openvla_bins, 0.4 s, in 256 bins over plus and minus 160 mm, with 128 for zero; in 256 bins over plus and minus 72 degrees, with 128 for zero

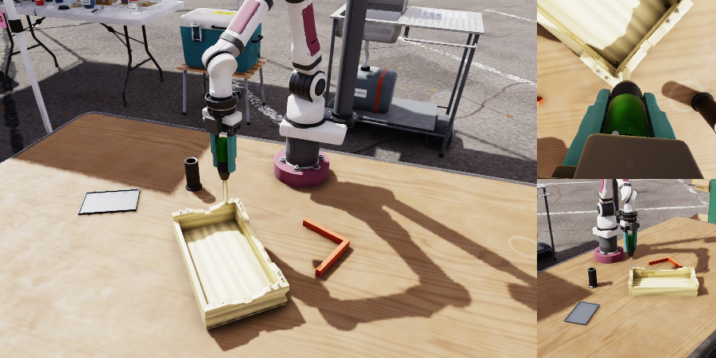R -105 -35 960, -2 83 56, -85 -31 43, 33. Camera 688, 2 -83 -56

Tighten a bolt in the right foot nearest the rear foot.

128 128 128 128 128 128 0
